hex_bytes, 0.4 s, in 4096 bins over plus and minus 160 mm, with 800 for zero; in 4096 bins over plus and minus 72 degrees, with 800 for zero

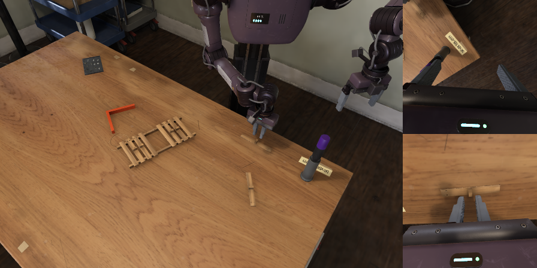R 239 904 808, -1 100 0, -82 -1 58, 21. L 518 671 732, -1 100 0, 98 1 21, 110. Base. Camera 964, 1 75 66, 100 -1 0

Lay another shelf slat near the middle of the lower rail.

7FB7FD833800800800CFF800800800800800800000800800800
